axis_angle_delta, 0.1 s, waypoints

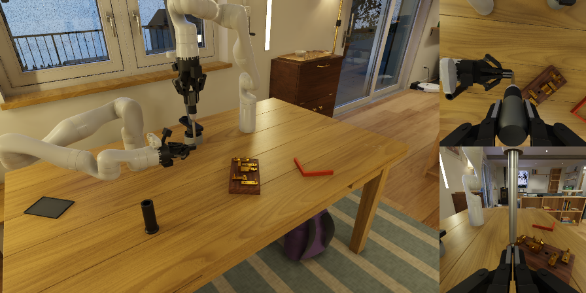R 332 -190 173, -1 99 -12, 100 1 0, 2. L 331 -167 372, 1 -1 -100, -10 99 -1, 31. Camera 1186 -617 687, -73 49 -48, 57 82 -3

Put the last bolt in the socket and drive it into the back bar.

right position: 0.1 -0.1 0.1; rotation: 0.96 0.11 0.27 0.1; gripper: 0.0
left position: 0.0 0.0 0.0; rotation: 0.00 -0.01 1.00 37.5; gripper: 0.0
